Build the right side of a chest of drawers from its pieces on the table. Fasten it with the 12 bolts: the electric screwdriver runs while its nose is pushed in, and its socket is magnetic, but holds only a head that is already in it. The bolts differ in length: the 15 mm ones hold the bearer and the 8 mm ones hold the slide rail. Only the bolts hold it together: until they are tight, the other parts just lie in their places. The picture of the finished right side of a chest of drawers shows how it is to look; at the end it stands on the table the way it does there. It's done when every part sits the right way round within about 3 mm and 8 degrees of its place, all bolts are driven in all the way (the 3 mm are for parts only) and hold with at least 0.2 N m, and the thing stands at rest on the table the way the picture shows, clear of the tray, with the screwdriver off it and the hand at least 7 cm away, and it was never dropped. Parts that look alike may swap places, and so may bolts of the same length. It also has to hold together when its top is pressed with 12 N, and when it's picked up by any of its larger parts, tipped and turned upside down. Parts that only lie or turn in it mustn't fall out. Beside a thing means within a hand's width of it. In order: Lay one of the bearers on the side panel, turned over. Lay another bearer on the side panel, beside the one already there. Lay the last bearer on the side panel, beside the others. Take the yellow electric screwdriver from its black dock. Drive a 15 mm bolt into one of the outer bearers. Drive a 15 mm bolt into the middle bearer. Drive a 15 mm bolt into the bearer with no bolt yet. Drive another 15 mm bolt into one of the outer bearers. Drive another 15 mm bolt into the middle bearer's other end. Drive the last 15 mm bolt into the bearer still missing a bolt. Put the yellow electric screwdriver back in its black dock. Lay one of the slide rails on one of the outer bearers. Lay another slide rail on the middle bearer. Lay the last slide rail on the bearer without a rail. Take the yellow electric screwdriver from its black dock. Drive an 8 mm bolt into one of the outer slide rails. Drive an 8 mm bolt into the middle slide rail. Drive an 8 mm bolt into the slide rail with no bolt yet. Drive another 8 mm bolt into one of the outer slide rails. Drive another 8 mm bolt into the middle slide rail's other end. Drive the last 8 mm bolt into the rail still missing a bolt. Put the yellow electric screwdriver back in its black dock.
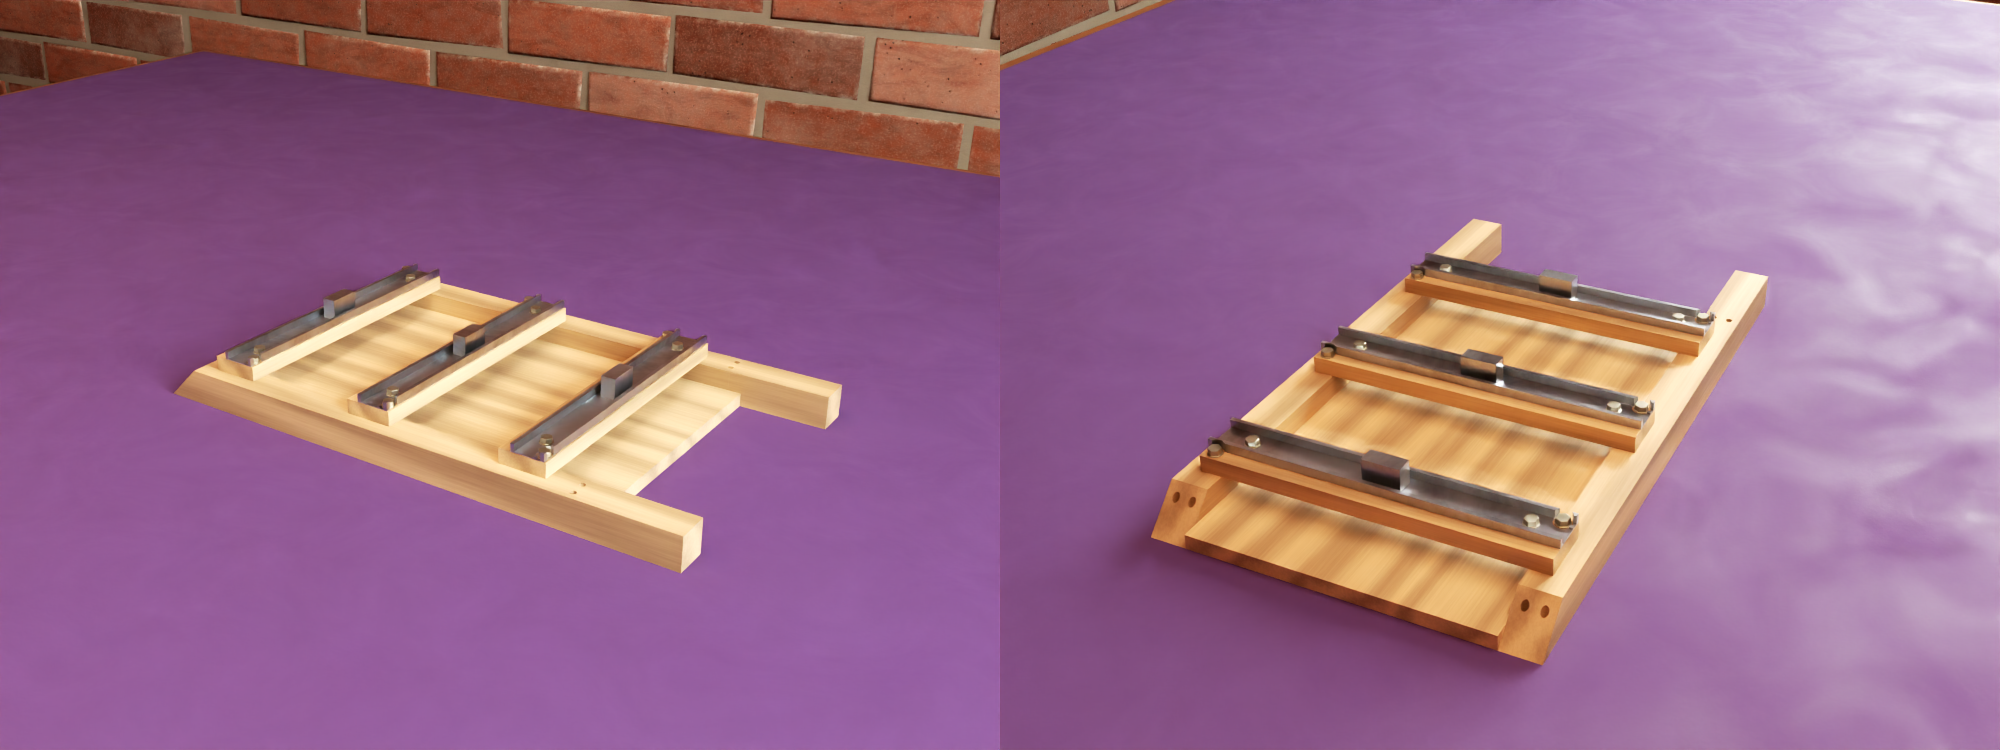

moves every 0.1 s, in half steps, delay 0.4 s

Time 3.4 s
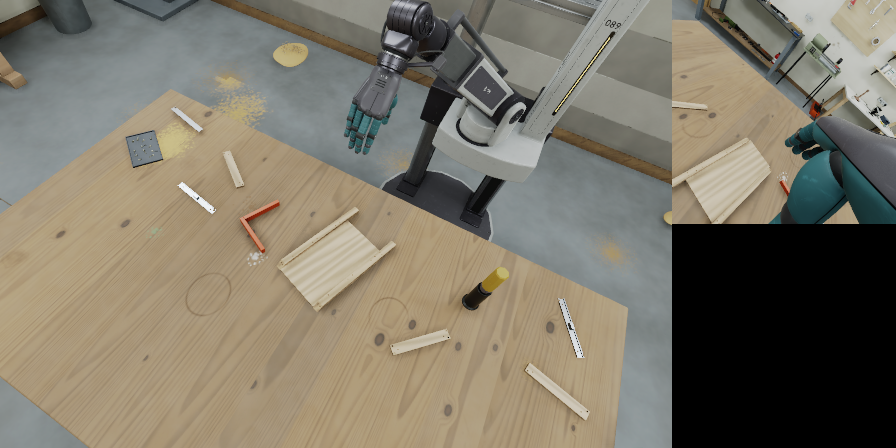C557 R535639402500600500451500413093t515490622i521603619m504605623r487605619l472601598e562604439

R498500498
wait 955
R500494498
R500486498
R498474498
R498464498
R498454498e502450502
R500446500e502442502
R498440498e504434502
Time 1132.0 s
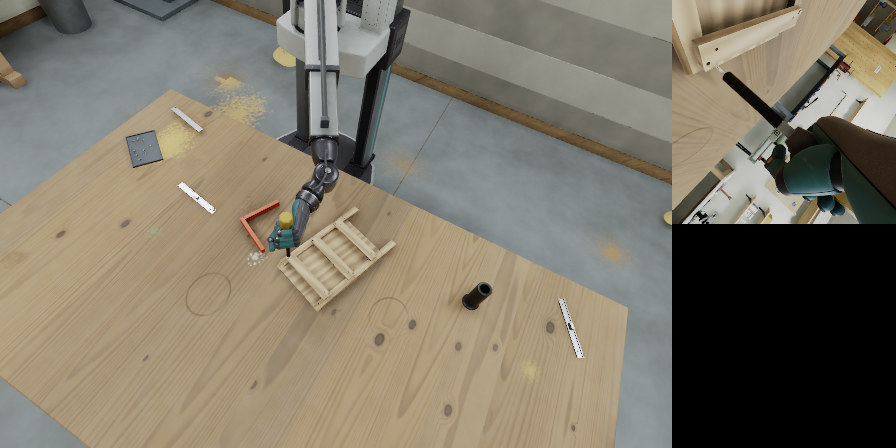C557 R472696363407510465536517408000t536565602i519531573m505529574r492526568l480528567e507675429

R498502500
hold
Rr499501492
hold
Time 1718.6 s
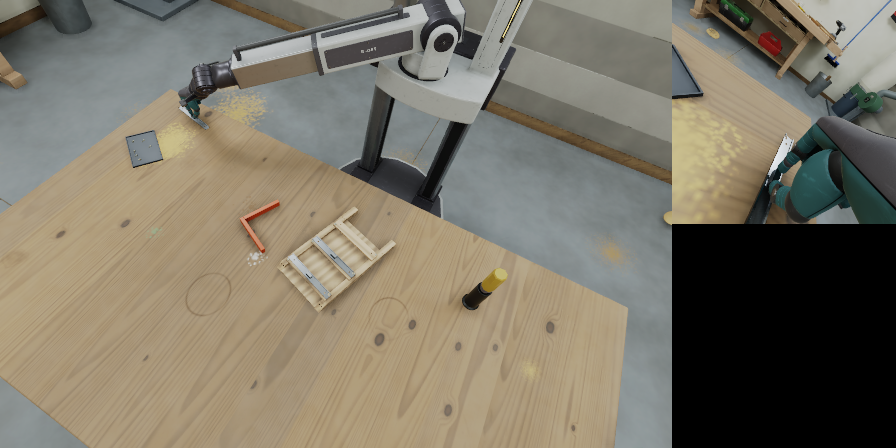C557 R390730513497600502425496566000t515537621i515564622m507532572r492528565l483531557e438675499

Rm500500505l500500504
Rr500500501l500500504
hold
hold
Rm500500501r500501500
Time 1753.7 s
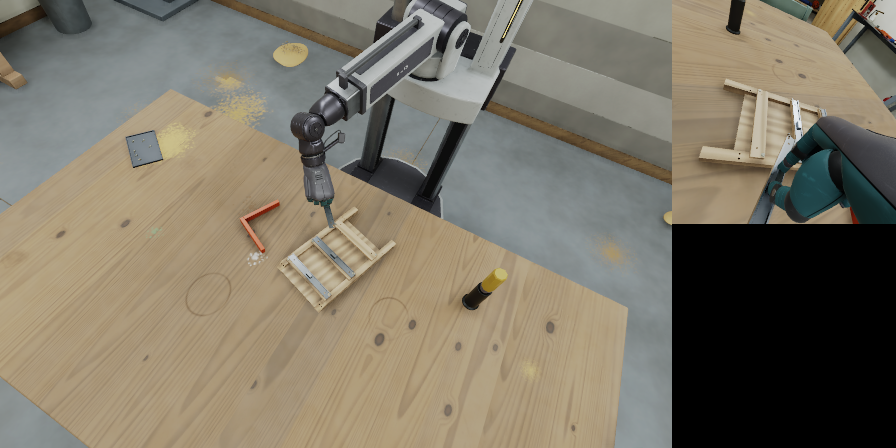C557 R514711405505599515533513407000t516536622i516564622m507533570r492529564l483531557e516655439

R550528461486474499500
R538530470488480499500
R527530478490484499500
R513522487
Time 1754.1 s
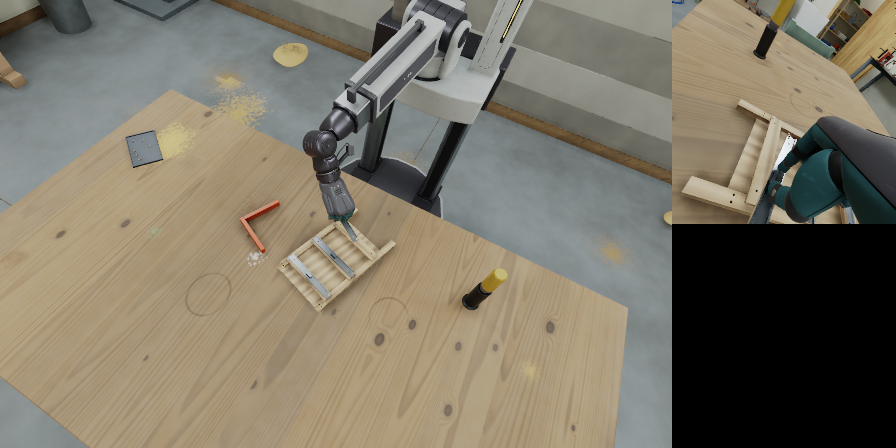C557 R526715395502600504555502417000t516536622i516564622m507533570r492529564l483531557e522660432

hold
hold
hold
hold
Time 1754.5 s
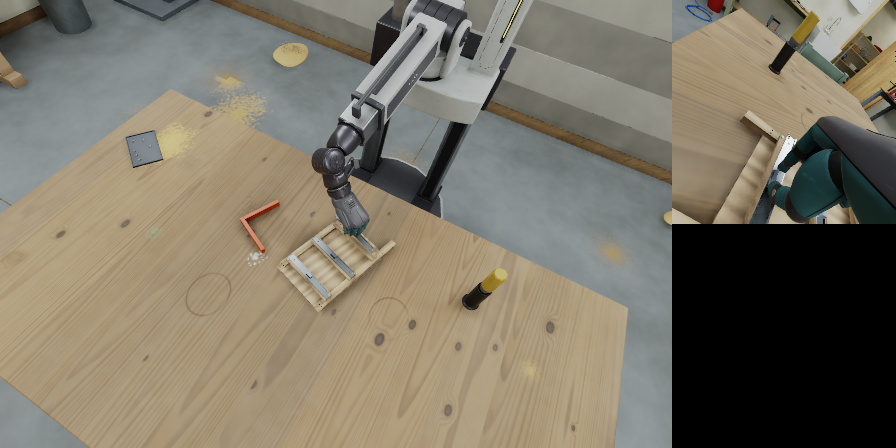C557 R534721389502600496566496425000t516536622i516564622m507533570r492529564l483531557e525666428

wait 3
Rt500511496
hold
hold
Rt501511496
hold
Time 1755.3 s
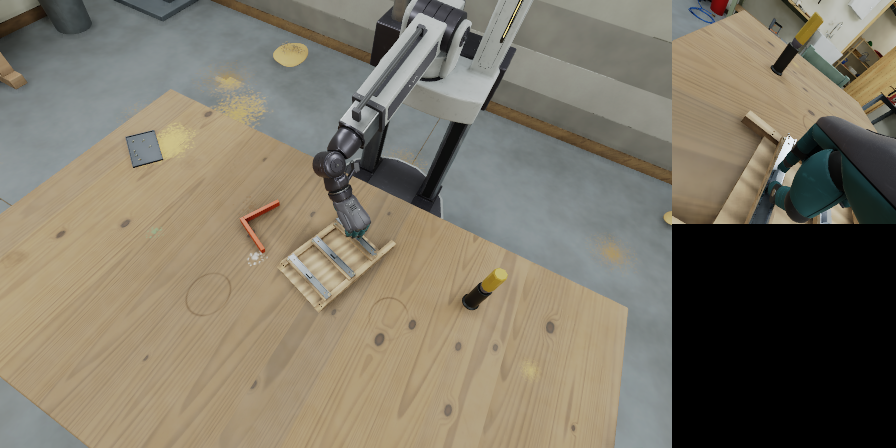C557 R534722388503600496566495425000t516536622i516564622m507533570r492529564l483531557e525666428

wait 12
Rt502512495
hold
hold
Rt501511496
hold
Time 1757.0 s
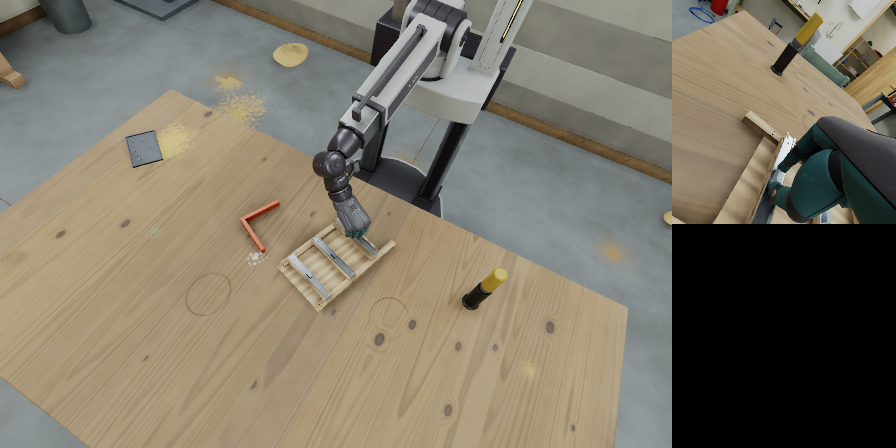C557 R534722388503600496566495425000t515536622i516564622m507533570r492529564l483531557e525666428

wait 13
Rt502512496
hold
hold
hold
hold
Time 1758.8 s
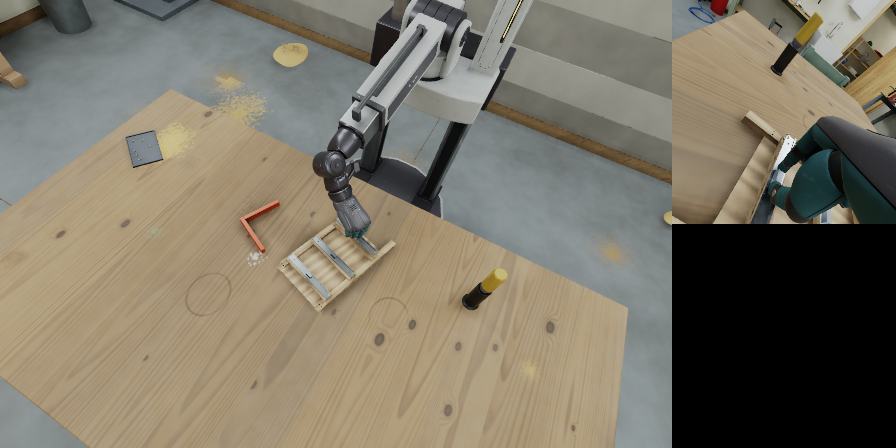C557 R534722388503600496566495425000t515536621i516564622m507533570r492529564l483531557e525666428

hold
hold
Rt501512495
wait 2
Rt501511496
hold
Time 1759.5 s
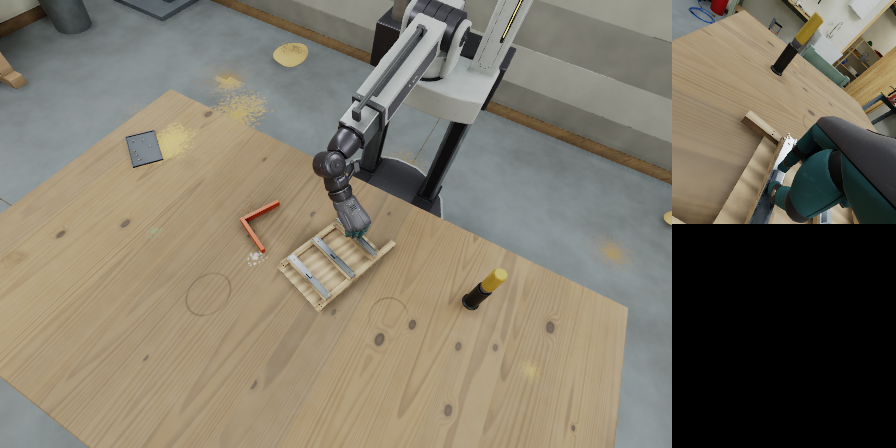C557 R534722388503600496566495425000t516536622i516564622m507533570r492529564l483531557e525666428

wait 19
Rt500512495
hold
hold
hold
Rt502511496
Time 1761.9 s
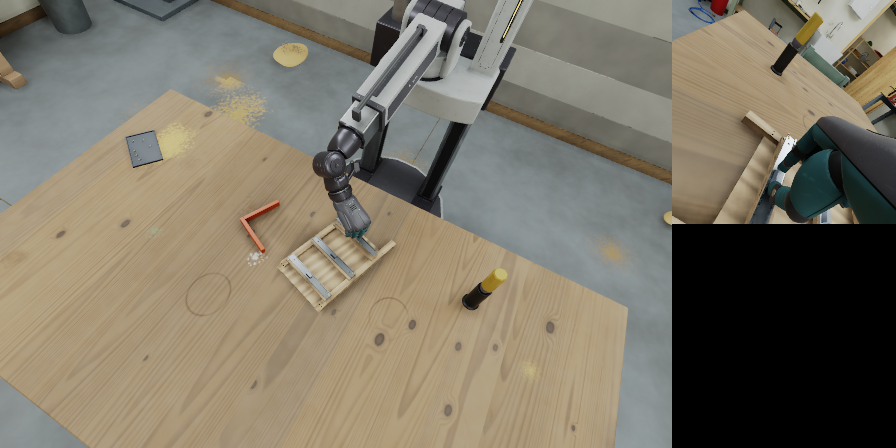C557 R534722388503600496566495425000t516536622i516564622m507533570r492529564l483531557e525666428

hold
hold
Rt501512496
hold
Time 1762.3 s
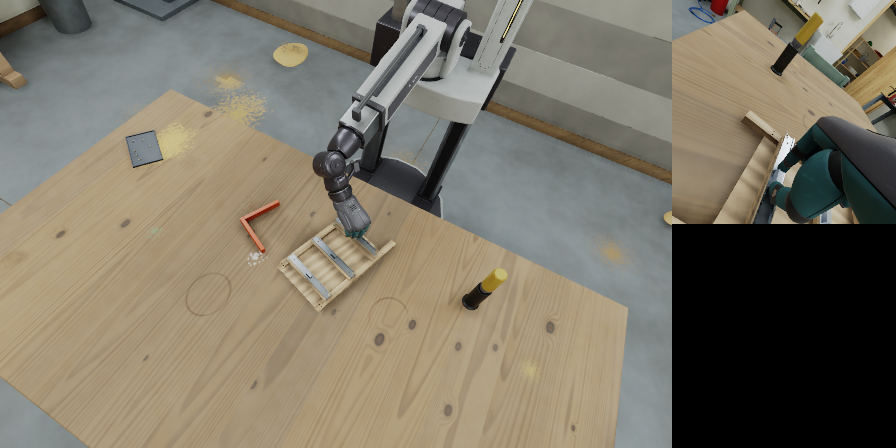C557 R534722388503600496566495425000t515536621i516564622m507533570r492529564l483531557e525666428

hold
hold
hold
hold
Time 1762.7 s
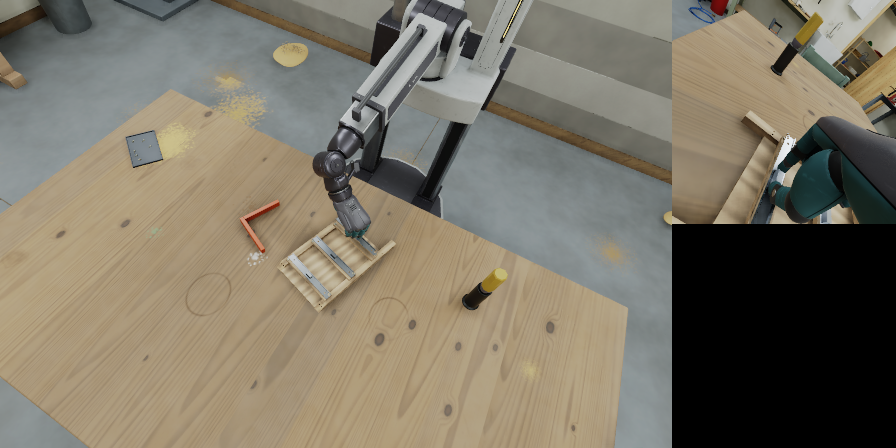C557 R534722388503600496566495425000t515536621i516564622m507533570r492529564l483531557e525666428

hold
Rt502512495
hold
hold
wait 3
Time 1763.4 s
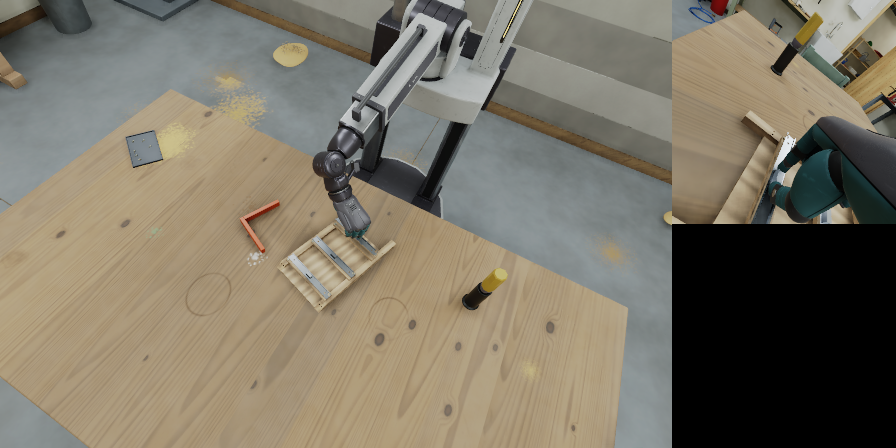C557 R534722388503600496566495425000t515536621i516564622m507533570r492529564l483531557e525666428

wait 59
Rt501511496
hold
hold
hold
hold
Rt501512495
hold
hold
R500500498500498500500
R500502496500496502500t501511496
R500502494500496504500
R500502494
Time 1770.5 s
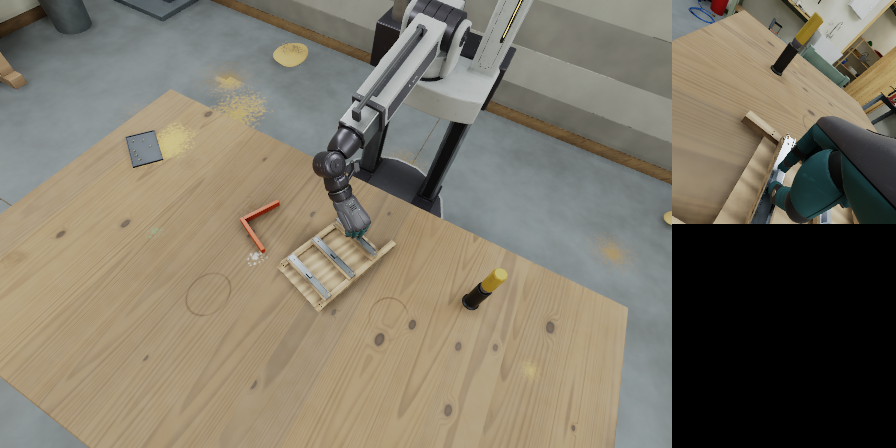C557 R534722388503600496566495425000t515536621i516564622m507533570r492529564l483531557e525666428

R502504494t501512496
hold
R498502498
R498502500
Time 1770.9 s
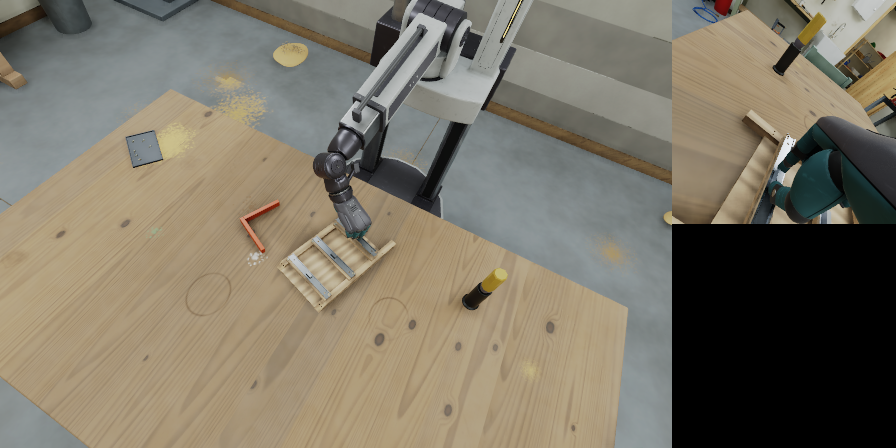C557 R534722388501600496568497427000t515536621i516564622m507533570r492529564l483531557e526666427

hold
hold
hold
hold
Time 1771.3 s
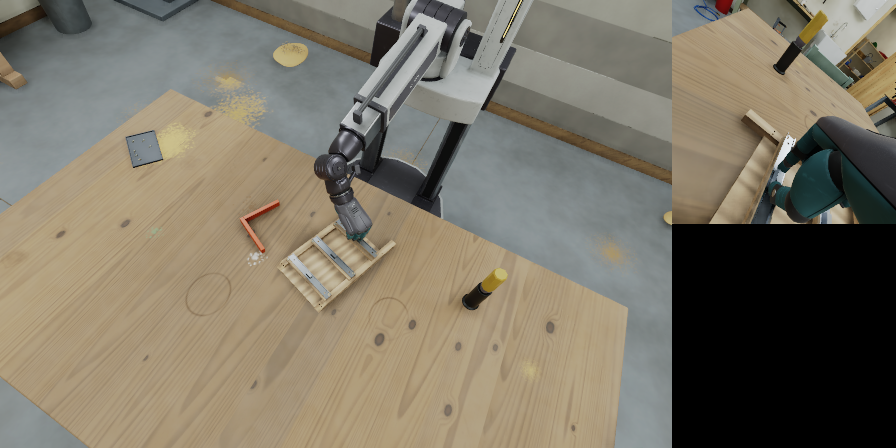C557 R534723387501600496568497427000t515536622i516564622m507533570r492529564l483531557e526667426

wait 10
Rt502512495
R498502500
R496504500500500498500
R496504500
R498504500
hold
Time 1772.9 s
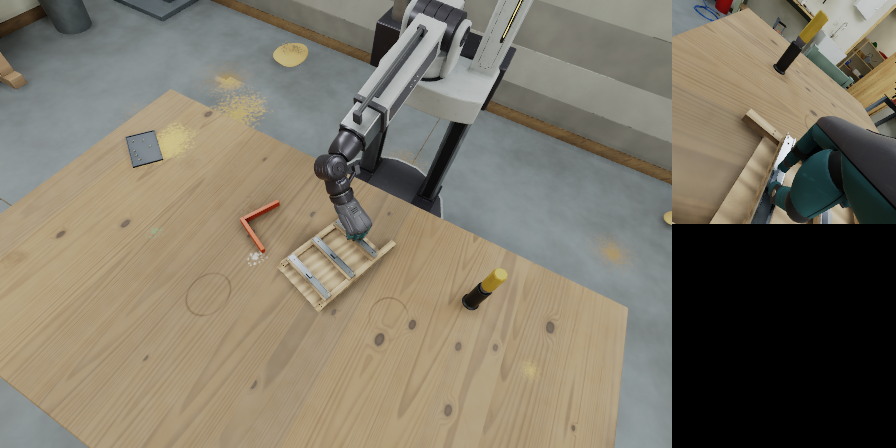C557 R535723387501600496568497427000t515536621i516564622m507533570r492529564l483531557e526667426

R500504498
hold
R498504500
R498500500t501511496
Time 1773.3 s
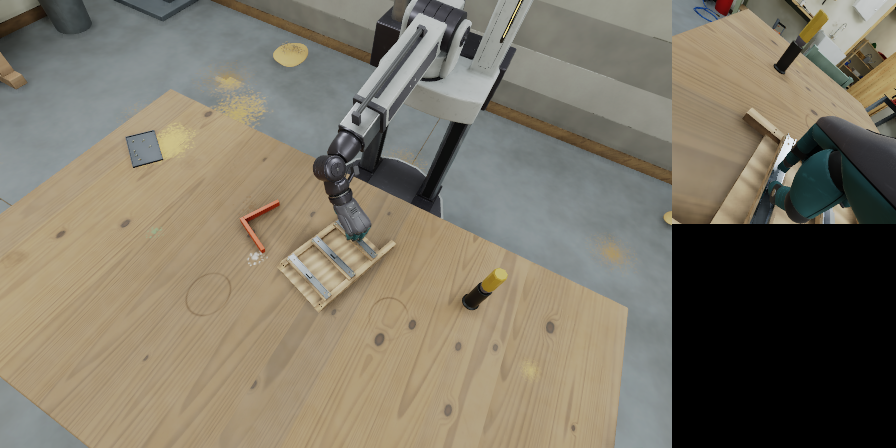C557 R534724387502600496568496427000t516536621i516564622m507533570r492529564l483531557e525668426

hold
Rt501512496i502490498
hold
hold
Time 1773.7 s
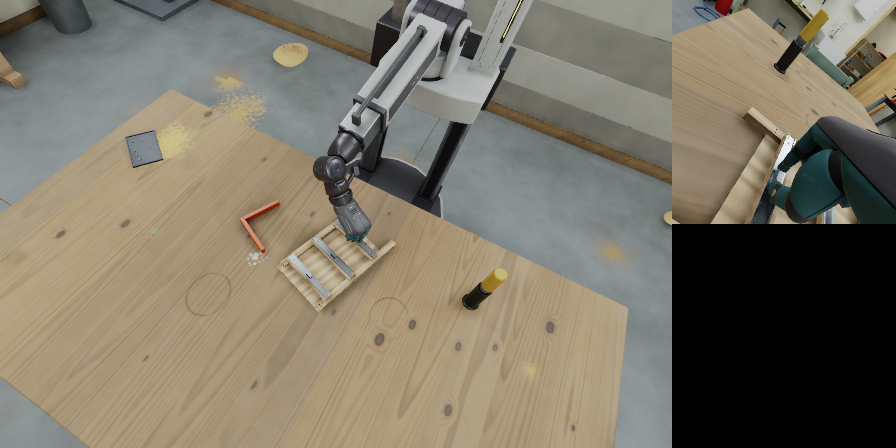C557 R534725387502600496568496427000t516538621i516563622m507533570r492529564l483531557e525668426

hold
Ri501490498
hold
hold
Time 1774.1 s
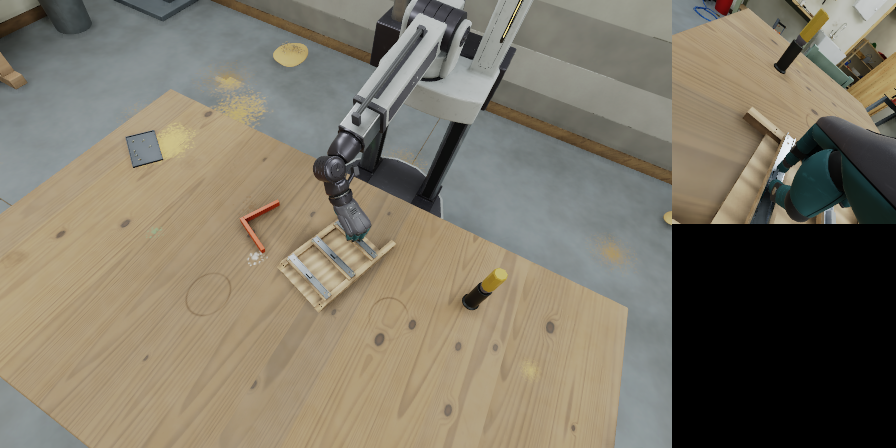C557 R534725387502600496568496427000t516538621i516562622m507533570r492529564l483531557e525668426

hold
hold
hold
hold
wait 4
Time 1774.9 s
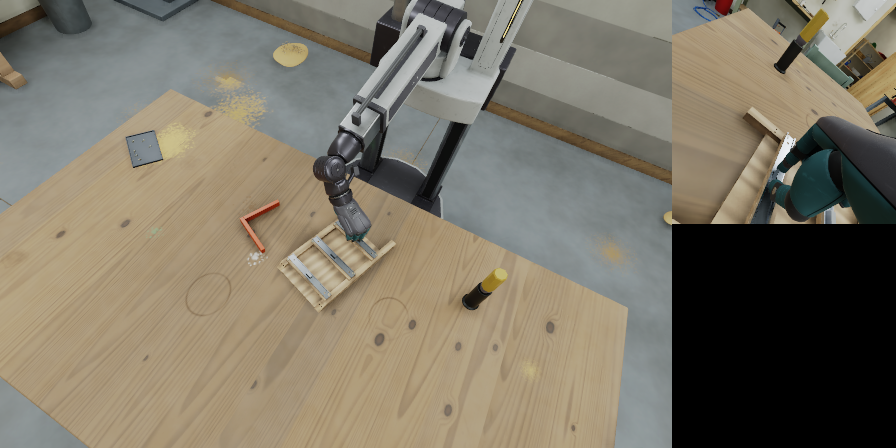C557 R534725387502600496568496427000t516538621i516562622m507533570r492529564l483531557e525668426

hold
hold
hold
hold
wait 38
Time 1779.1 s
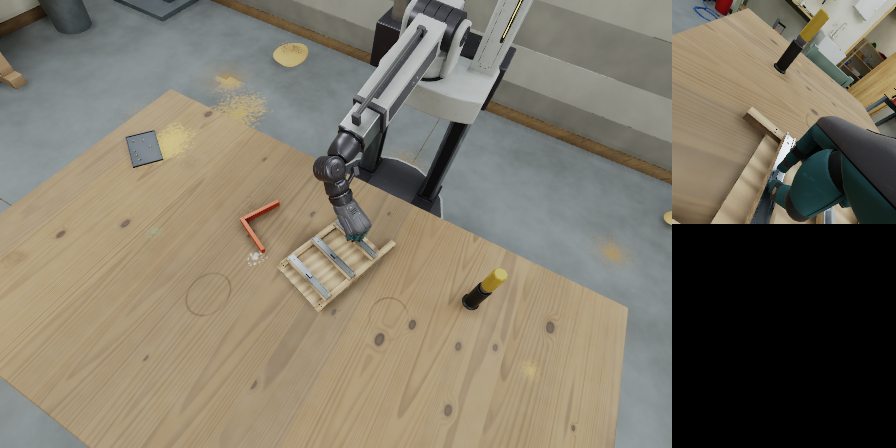C557 R534725387502600496568496427000t516538621i516562622m507533570r492529564l483531557e525668426

hold
hold
hold
hold
hold
hold
hold
hold
Rt502512496
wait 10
Rt501512495
hold
hold
hold
hold
hold
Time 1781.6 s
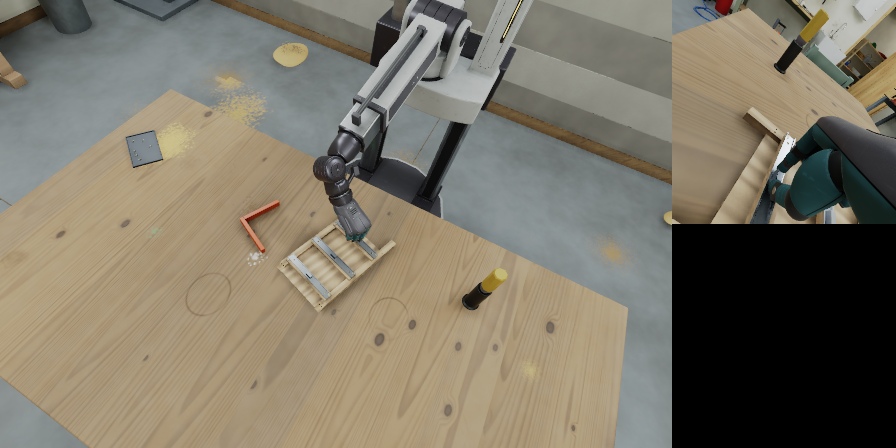C557 R534725387502600496568496427000t516538621i516562622m507533570r492529564l483531557e525668426

hold
hold
hold
hold
hold
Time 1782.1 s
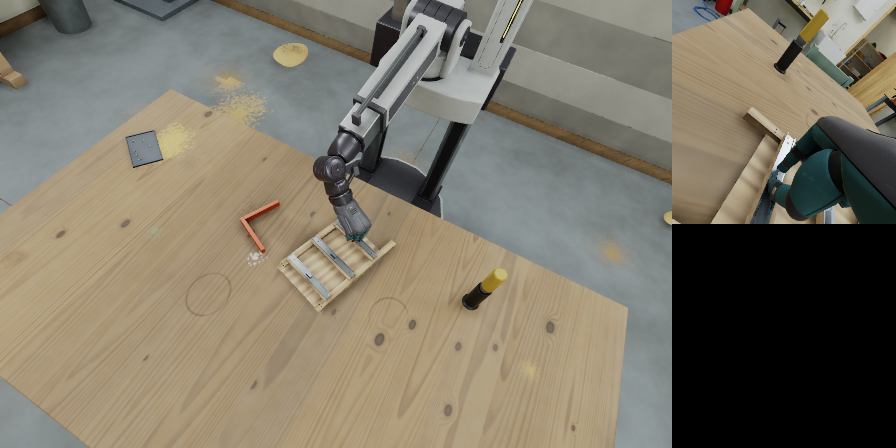C557 R534725387502600496568496427000t516538621i516562622m507533570r492529564l483531557e525668426

hold
hold
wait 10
Ri501491498
hold
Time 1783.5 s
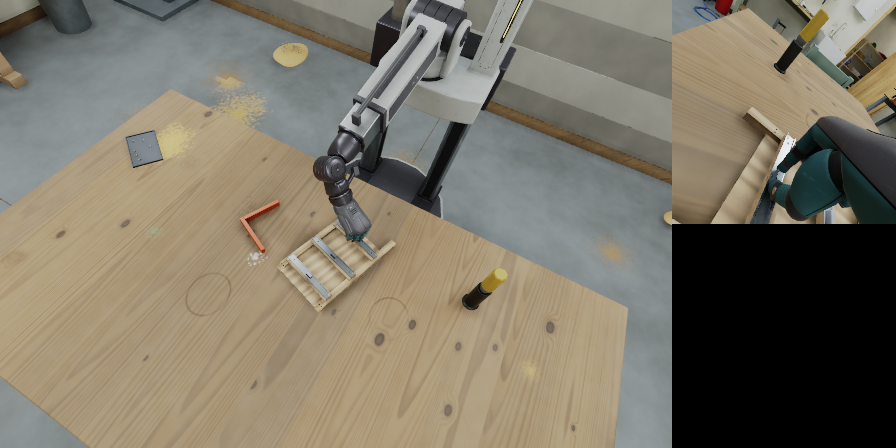C557 R534725387502600496568496427000t516538621i516562622m507533570r492529564l483531557e525668426

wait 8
R498500500
R496498500
hold
hold
hold
hold
R498502500
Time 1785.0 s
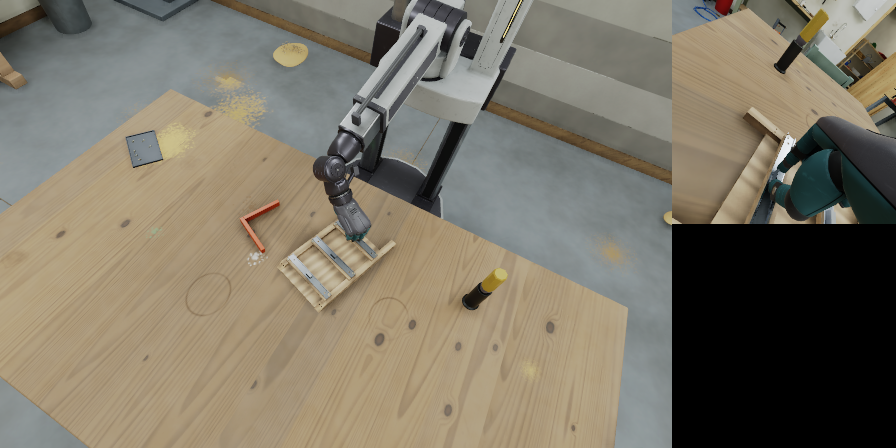C557 R534724387502600496568496427000t516538621i516563622m507533570r492529564l483531557e525668426

hold
R498502500
R498504498
hold
R498500500
hold
Ri501490498
hold
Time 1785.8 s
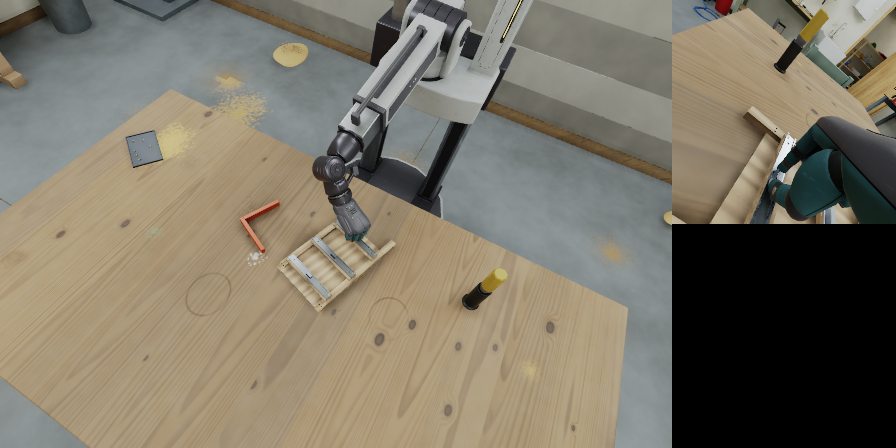C557 R534725387502600496568496427000t516538621i516563622m507533570r492529564l483531557e525668426

hold
hold
hold
hold
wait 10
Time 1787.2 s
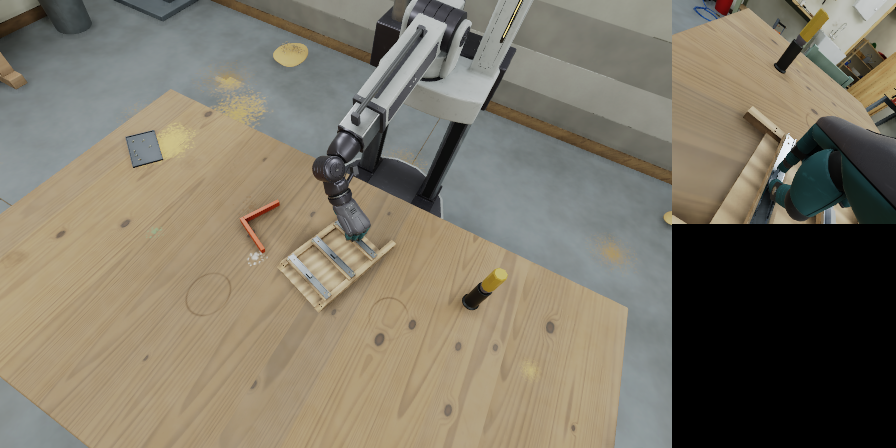C557 R534725387502600496568496427000t516538621i516563622m507533570r492529564l483531557e525668426

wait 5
Rt500512495
hold
hold
hold
hold
